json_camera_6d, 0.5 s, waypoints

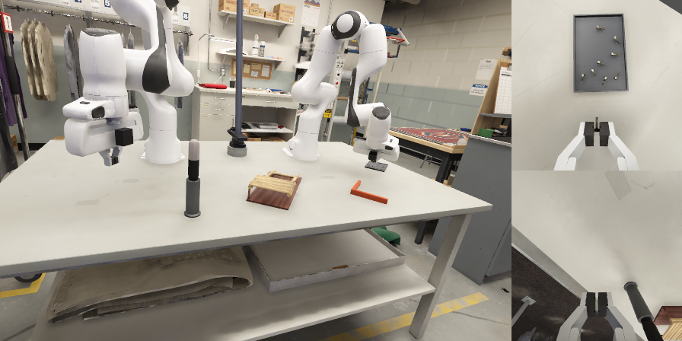R -349 -27 672, -9 94 34, 28 -30 91, 3. L 574 -53 1343, 20 67 72, 84 26 -48, 6. Camera 406, 10 -94 -33
{"right": {"position": [-0.349, -0.027, 0.672], "rotation": [-0.954, -0.183, 0.237, 0.284, -0.303, 0.910], "gripper": 0.003}, "left": {"position": [0.574, -0.053, 1.343], "rotation": [0.508, -0.696, 0.507, 0.837, 0.262, -0.480], "gripper": 0.006}}

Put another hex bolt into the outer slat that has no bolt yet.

{"right": {"position": [-0.350, -0.027, 0.672], "rotation": [-0.954, -0.185, 0.234, 0.282, -0.301, 0.911], "gripper": 0.006}, "left": {"position": [0.477, -0.016, 1.185], "rotation": [0.771, -0.386, 0.507, 0.628, 0.327, -0.706], "gripper": 0.004}}
